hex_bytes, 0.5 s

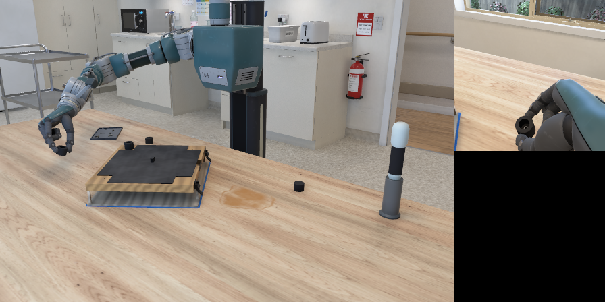R -460 372 1124, 29 81 -52, -63 -25 -73, 12, tips 15 28 124, 16 65 125, 7 45 63, -10 43 56, -22 42 51. Base. Camera 472, 0 32 95, 100 1 0

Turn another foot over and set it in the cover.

CC2872AA8B30A2E63FFFF80C803803800800800800800800800800800800800800800800800
